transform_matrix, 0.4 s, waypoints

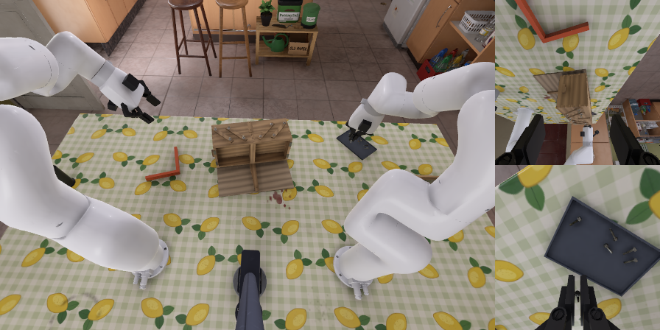R 561 -415 69, 3 8 -100, -40 -91 -9, 6. L 479 353 256, 0 -57 -82, 100 0 0, 75. Camera -89 3 796, 55 2 -83, 4 -100 0
right matrix: 0.917 -0.397 0.027 0.561 -0.398 -0.914 0.081 -0.415 -0.007 -0.085 -0.996 0.069; gripper: 0.006
left matrix: 0.001 1.000 0.001 0.479 0.820 0.000 -0.572 0.353 -0.572 0.001 -0.820 0.256; gripper: 0.075

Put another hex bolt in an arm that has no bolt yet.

right matrix: 0.995 -0.035 0.095 0.541 -0.066 -0.938 0.341 -0.345 0.077 -0.345 -0.935 0.130; gripper: 0.000
left matrix: 0.001 1.000 0.001 0.479 0.821 0.000 -0.572 0.352 -0.572 0.002 -0.821 0.256
